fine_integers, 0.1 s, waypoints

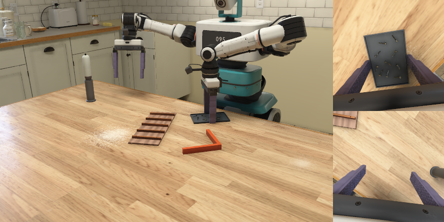R 424 -328 889, 21 11 -97, 46 -89 0, 117. L 388 104 773, 0 0 -100, -70 -71 0, 96. Base. Camera 1455 799 1275, -71 -62 -35, -65 76 -3
42382,-32786,88876,-29787,-7229,-3567,11747,38845,10358,77303,-29068,11887,24,9584,0,0,0

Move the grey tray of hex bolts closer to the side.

42407,-32748,88864,-29738,-7204,-3645,11747,38780,10430,77204,-29056,11881,42,10783,42,0,0
